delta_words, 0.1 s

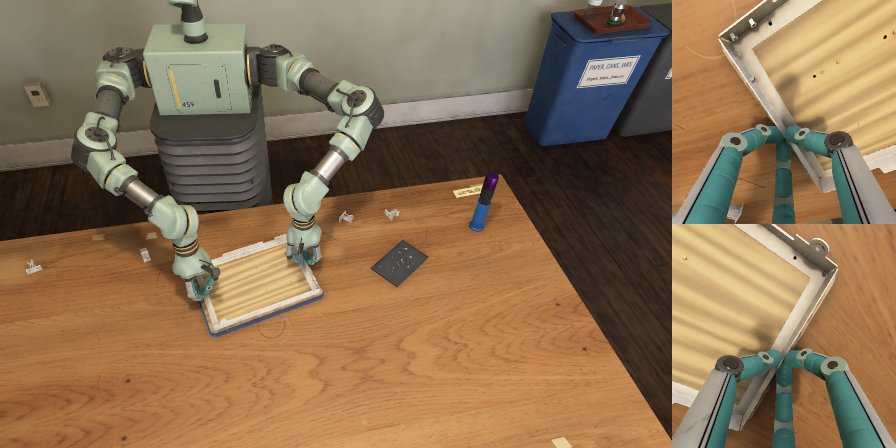R -340 1129 800, 8 98 -17, -91 0 -42, 3, tips 0 -11 145, 8 4 144, -7 4 144. L -68 1129 921, 0 100 1, -90 0 -43, 3, tips 0 11 144, 8 -5 144, -7 -5 144. Base. Camera 1165, 1 73 68, 100 -2 0

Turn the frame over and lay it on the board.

R up 15 open 13t500490500i509505501m491505501 L up 24 tipaway 0 open 19t500511501i511494501m488494501 B500500500
